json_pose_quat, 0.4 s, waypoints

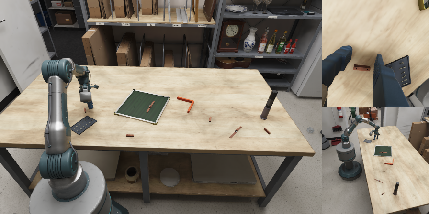R 589 60 39, -22 -9 -97, -90 -37 24, 53. Base. Camera -475 -443 926, 77 1 -63, 3 -100 1
{"arm": {"position": [0.589, 0.060, 0.039], "rotation": [0.100, 0.826, -0.551, -0.066], "gripper": 0.053}, "base": [0.000, 0.000, 0.000]}

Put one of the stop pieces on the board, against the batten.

{"arm": {"position": [0.564, 0.108, 0.034], "rotation": [0.100, 0.829, -0.546, -0.063]}}
